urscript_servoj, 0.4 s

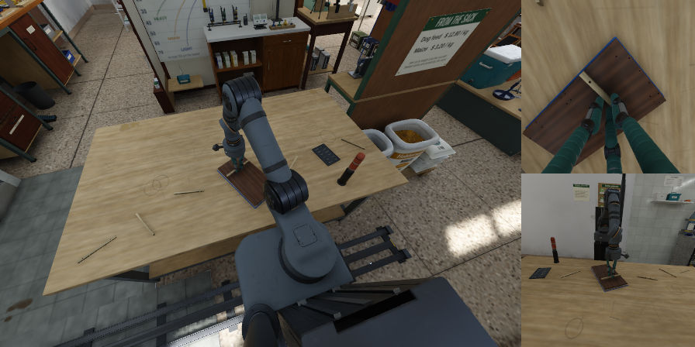R joints -5 -10 48 106 -7 31 69, 576 106 43, 0 1 -100, 89 45 0, 18. Torso joints 745. Base. Camera 8 148 807, 54 -16 -83, -29 -96 0
servoj([-0.0797, -0.1683, 0.8292, 1.8426, -0.1257, 0.5490, 1.2013])
rq_move(219)
set_torso([0.745])
set_base([0.000, 0.000, 0.0000])

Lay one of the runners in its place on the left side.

servoj([-0.0829, -0.1672, 0.8504, 1.8390, -0.1193, 0.5269, 1.2112])
rq_move(227)
